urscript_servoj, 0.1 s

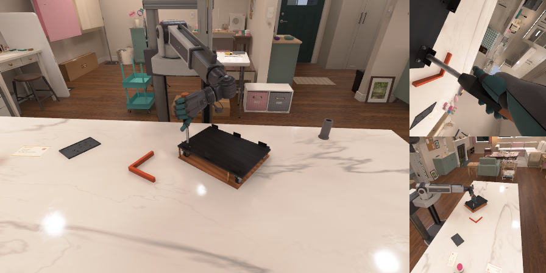R joints -30 77 142 -76 -87 17, 656 107 215, -14 -96 -25, 99 -12 -8, 0, tips 65 96 79, 21 40 85, 5 32 79, -11 31 75, -28 38 72. Torso joints 685. Base. Camera 1412 296 573, -85 -8 -52, -9 100 -1
servoj([-0.5271, 1.3520, 0.142, -1.3218, -1.5225, 0.2993])
rq_move(255)
set_thumb([0.065, 0.096, 0.079])
set_index([0.021, 0.040, 0.085])
set_middle([0.005, 0.032, 0.079])
set_ring([-0.011, 0.031, 0.075])
set_little([-0.028, 0.038, 0.072])
set_torso([0.685])
set_base([0.000, 0.000, 0.0000])

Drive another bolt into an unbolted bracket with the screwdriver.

servoj([-0.5166, 1.3486, 0.130, -1.3209, -1.5112, 0.3020])
set_thumb([0.064, 0.095, 0.080])
set_index([0.021, 0.039, 0.079])
set_middle([0.005, 0.032, 0.072])
set_ring([-0.011, 0.032, 0.069])
set_little([-0.028, 0.037, 0.070])
set_base([0.000, 0.000, 0.0001])
